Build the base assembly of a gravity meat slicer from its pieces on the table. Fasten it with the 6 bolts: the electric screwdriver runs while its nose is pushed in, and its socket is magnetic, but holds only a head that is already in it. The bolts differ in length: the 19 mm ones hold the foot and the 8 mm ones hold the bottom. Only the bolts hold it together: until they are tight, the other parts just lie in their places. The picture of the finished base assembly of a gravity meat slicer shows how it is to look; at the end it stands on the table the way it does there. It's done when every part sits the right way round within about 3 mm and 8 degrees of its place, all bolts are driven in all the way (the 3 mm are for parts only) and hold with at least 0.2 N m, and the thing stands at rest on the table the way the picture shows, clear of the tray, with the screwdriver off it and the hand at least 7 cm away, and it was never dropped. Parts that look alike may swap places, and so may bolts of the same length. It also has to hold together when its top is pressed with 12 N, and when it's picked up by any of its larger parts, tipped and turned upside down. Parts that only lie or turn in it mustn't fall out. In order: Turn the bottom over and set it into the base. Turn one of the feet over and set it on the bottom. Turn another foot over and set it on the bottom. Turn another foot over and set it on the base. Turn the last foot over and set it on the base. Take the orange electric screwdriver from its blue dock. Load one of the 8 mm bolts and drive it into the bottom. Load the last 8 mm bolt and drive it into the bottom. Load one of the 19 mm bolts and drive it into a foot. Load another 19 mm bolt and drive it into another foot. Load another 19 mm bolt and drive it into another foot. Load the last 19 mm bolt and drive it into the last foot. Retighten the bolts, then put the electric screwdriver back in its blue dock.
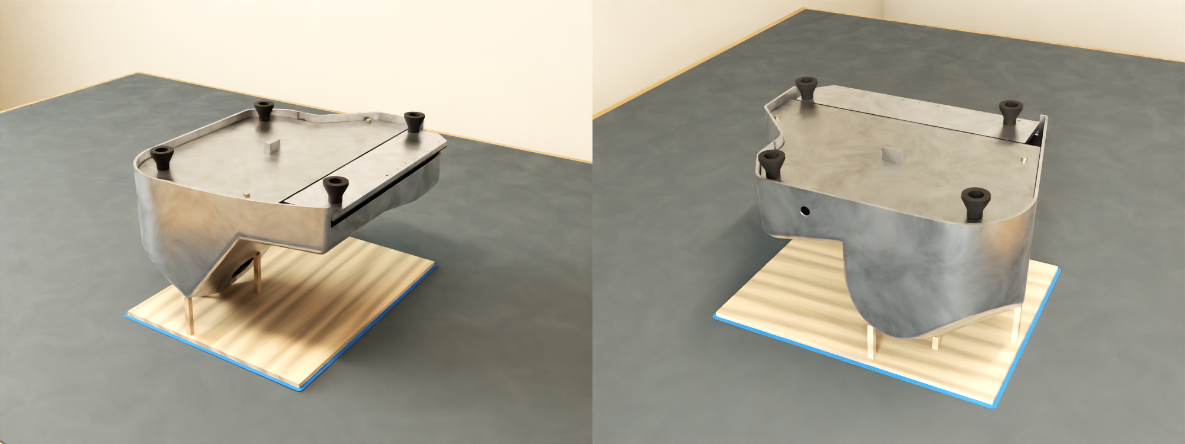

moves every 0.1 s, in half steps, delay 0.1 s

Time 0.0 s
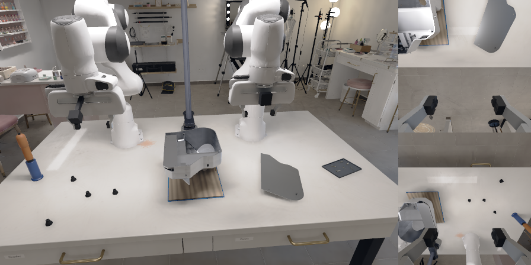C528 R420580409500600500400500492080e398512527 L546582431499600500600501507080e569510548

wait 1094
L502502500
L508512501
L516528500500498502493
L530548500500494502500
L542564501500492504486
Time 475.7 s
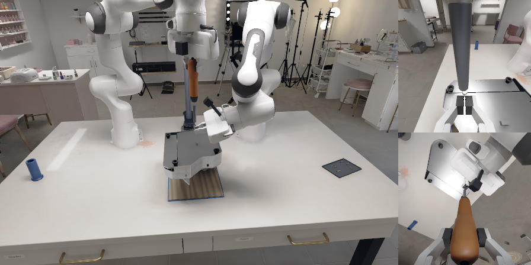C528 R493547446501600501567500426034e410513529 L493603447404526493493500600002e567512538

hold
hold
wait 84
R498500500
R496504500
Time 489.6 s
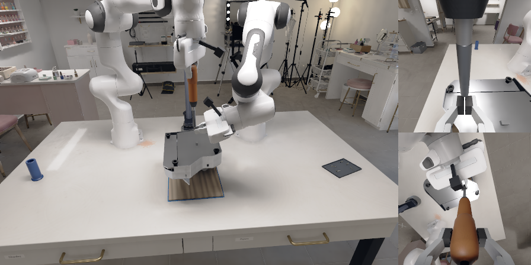C528 R492552447502600500460500409034e408511533 L493603447404526493493500600001e567512538

R500500502500530500500
hold
R500500500
hold
hold
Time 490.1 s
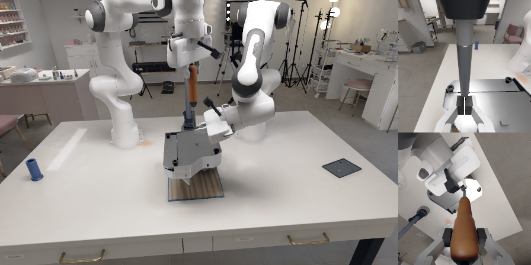C528 R492552447502600499448500415034e408511533 L493603447404526493493500600001e567512538

hold
hold
hold
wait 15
L500500500500500500514
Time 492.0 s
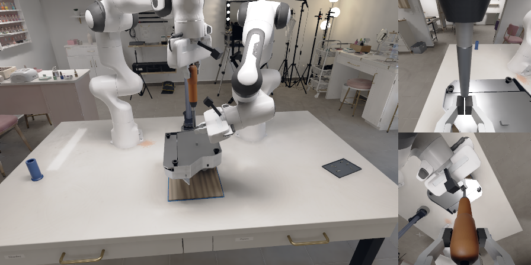C528 R492552447502600499448500415034e408511533 L493603447404526493493500600001e567512538

L500500500500500500513
hold
hold
hold
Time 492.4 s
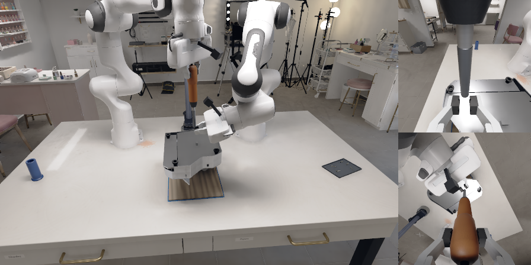C528 R492552447502600500448501415034e408511533 L493603447404526493493500600014e567512538

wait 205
L502500500
R500490500 L512498501
R500484496 L526496501
R496508486500498500500 L547494504494500497500
R491546473500494500500 L565498508487504494500
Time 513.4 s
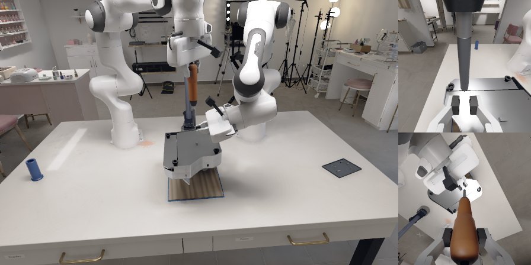C528 R492551446502600499448500414034e408512532 L497602447404526493493501600014e568511540

R487576461500490500500 L580512514476508487500
R487584457500490502500 L589528521465514480500
R489582461500492502500 L592534525461516477500
R492572467498492500500 L594536525461518477500
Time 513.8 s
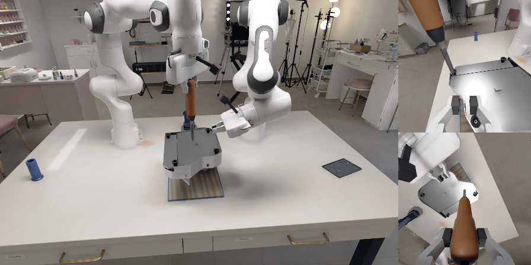C528 R490567438501600500454500411034e409513527 L514606451407536493501522597014e569510547

R496554480 L592536527463520476500
R499536492 L594536525463522474500
R500516498500500500500 L594534525463524474500
R500504500 L594534525465524476500
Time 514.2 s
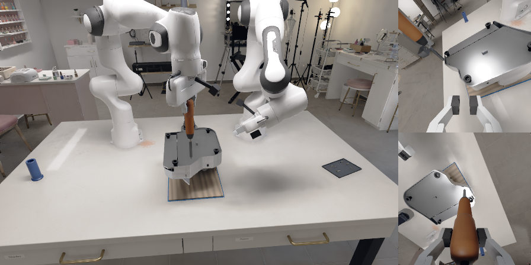C528 R489578435501600499457500410034e409514525 L534613457414550493521547585014e570509551

L593534523467524476500
L593534521467526476500
L593534521467530476500
L593534523469530474500
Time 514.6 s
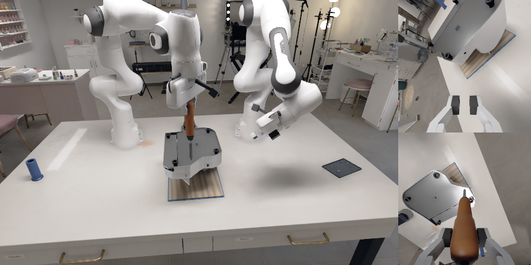C528 R489578435501600499457500410034e409514525 L554620462422563494545562565014e572509552

L593534523471530475500
L591534523471532475500
L595538521473534475500
L595540519473534475500
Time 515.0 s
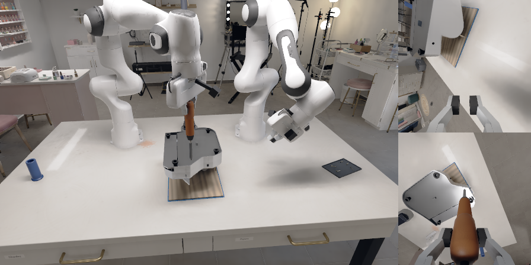C528 R489578435501600499457500410034e409514525 L574627467434575495568563536014e575509551

L595540521475534477500
L593538523477536477504
L594536525479538474500
L594534527479538474500
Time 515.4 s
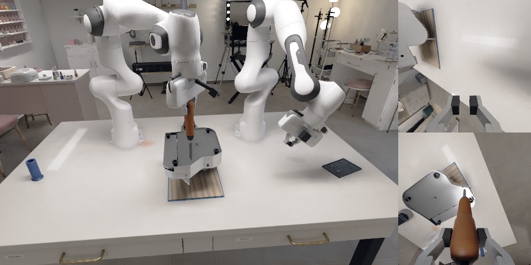C528 R489578435501600499457500410034e409514525 L595635472446584496584554504014e579510548

L594532525481538476497
L589532523483540476500
L589534521485540476500
L591536521485540478500
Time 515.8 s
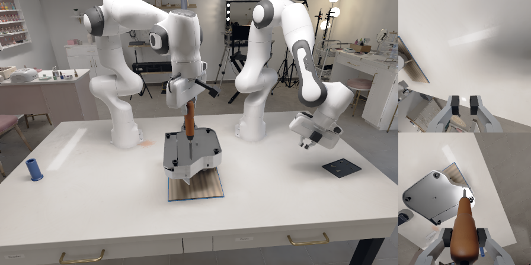C528 R489578435501600499457500410034e409514525 L614642477461592498588537471015e585511545

L593538523487542477500
L593536523489542475500e542514479
L595534523491542475500
L597532522491544477500
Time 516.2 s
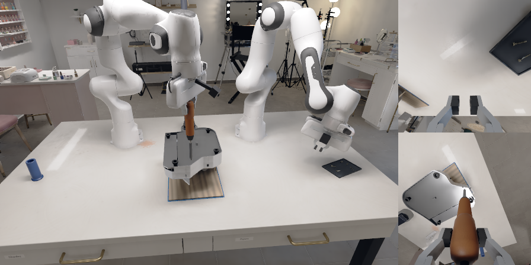C528 R489578435501600499457500410034e409514525 L634650483476597499579519442015e593514540

R500498500 L595532523493544479500
L593534523495542478500
L585532520497540478500
L573528519498536480500
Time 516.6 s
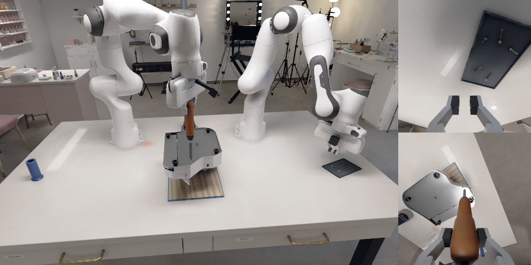C528 R489578435501600499457500410034e409514525 L654657488491600500558506419015e603519536

L554520514498526486500
L537514510499516490500
L519506504499508494500
hold
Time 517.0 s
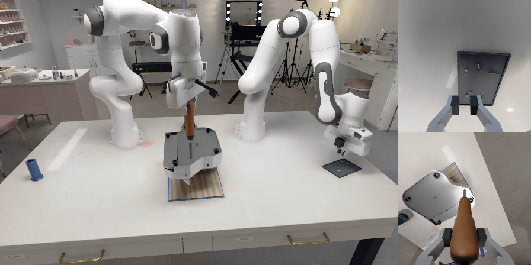C528 R489578435501600499457500410034e409514525 L665660490499600500543500409015e607521535

L502500500
hold
hold
hold
